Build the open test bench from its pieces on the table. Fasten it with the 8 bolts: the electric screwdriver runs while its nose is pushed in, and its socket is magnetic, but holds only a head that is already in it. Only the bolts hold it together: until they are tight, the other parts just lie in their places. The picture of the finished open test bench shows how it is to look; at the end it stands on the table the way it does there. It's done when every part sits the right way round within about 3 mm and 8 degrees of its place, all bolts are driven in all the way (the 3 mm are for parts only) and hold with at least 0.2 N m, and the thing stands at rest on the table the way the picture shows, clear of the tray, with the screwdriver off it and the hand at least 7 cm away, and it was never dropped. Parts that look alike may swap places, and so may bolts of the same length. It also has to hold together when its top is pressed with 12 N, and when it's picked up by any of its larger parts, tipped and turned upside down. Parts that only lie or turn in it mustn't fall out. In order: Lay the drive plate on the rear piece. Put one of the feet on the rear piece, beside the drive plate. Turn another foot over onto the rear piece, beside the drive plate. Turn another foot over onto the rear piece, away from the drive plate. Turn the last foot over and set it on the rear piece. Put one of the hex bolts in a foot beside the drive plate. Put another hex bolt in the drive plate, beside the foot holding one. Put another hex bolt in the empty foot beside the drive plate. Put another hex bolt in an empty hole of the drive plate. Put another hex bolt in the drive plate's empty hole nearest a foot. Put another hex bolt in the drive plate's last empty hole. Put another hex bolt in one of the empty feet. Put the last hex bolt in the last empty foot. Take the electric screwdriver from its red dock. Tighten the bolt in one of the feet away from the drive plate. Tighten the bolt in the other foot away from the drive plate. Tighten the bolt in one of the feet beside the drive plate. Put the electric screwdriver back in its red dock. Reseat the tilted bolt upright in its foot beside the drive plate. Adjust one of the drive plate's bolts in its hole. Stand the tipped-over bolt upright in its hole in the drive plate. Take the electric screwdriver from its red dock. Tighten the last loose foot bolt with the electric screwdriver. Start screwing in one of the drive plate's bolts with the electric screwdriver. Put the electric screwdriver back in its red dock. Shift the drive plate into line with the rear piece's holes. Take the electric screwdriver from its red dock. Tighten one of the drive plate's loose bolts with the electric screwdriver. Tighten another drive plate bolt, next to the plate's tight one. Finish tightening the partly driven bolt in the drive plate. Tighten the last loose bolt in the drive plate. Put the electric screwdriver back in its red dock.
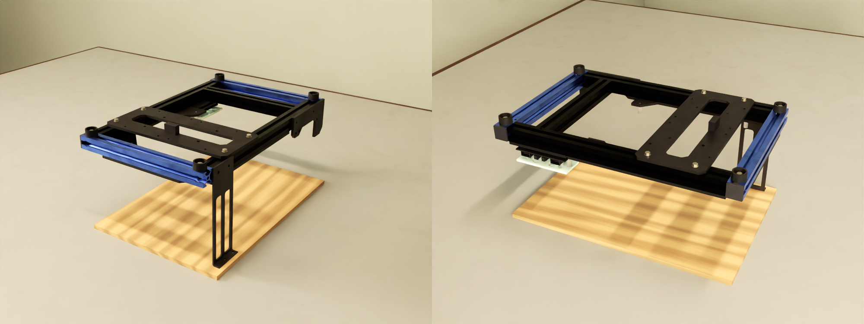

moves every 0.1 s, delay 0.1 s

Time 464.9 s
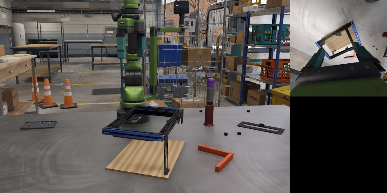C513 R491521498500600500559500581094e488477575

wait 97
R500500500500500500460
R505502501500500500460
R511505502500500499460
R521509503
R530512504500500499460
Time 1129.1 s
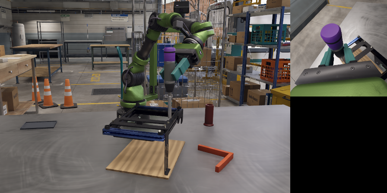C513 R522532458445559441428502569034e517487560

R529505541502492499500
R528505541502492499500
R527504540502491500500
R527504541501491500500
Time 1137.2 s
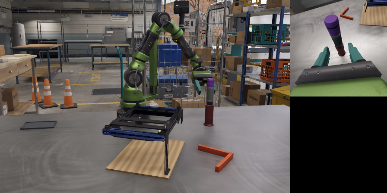C513 R577570577511556418401502488060e521484597

R500499503
hold
hold
R500500500
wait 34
R503499501501500499470
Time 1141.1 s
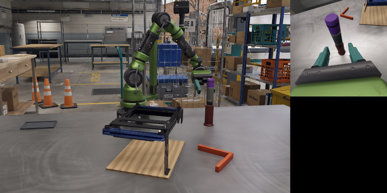C513 R577569578511556418401502488060e521484598

R507497501502500497500
R514493500502499494500
R522489497503498490500
R530486493504498487500
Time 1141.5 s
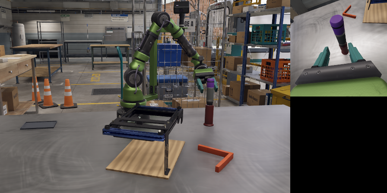C513 R582567579515558420401509487056e521484597

R537484489504497485500
R540481485505497483500
R540478481505496482500
R539476477505496483500
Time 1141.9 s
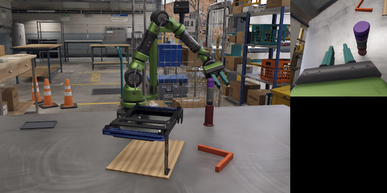C513 R598560573532558425407533486030e519483594

R538474474505496483500
R536473471505495483500
R532474468504494484500
R527474464504494485500
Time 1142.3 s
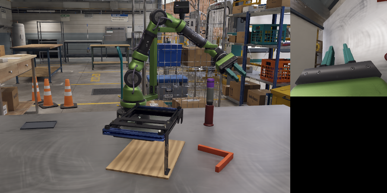C513 R614548561551553432419557483030e517482590

R521473459504494487500
R516474456504494488500
R514476455504494490500
R508481453504494492500
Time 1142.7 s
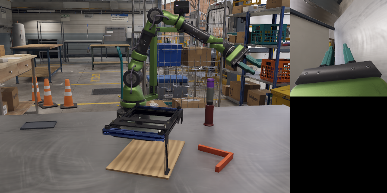C513 R623537543566546440433572481030e514481584

R500487452505494494500
R494491454505494497500
R491494458504495499500
R489496461503496500500
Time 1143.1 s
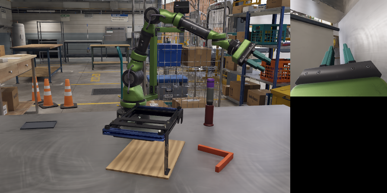C513 R623531523574545450440578481030e512480578

R487499463503497501500
R484502464504498502500
R480504463504498504500e482507465
R476507462504498505500
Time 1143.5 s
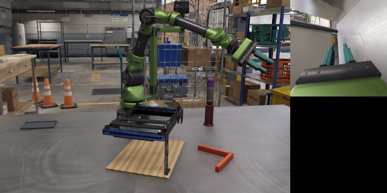C513 R617531506575549455439577483030e507482566

R473509462505499506500
R469510461505500507500
R467511462505500508500
R465513463506501508500
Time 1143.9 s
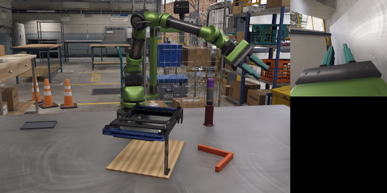C513 R605535489570559460432572488030e499486551

R463514464506502509500
R460515466505503510500
R458516467505504510500
R456517467506505510500
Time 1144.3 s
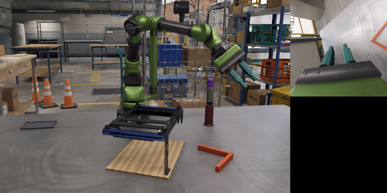C513 R588542473559572464422562496030e493491542

R456517468506505511500
R456515470506505511500
R456513473506506511500
R455513476506507511500
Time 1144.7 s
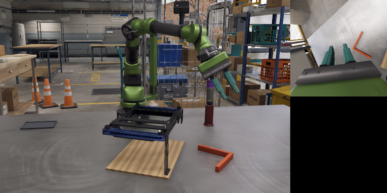C513 R568549459544584467413549508030e491496536

R454514478505508511500
R452514479505508512500
R451512481506508512500
R450511482506509512500
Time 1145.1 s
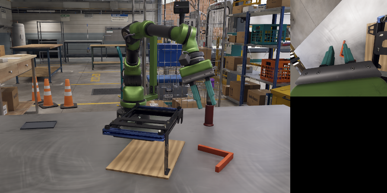C513 R547554449525592470408532522030e491500532

R449510484506510513500
R448511487506510513500
R450512488505509512500
R458512490504508510500
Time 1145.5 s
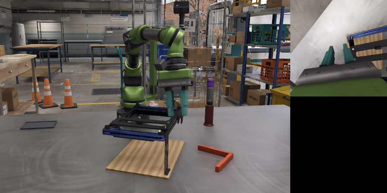C513 R524559442503597477408512538030e492505528

R470512492503507508500
R483511495502504505500
R492510497501502503500
R496508498
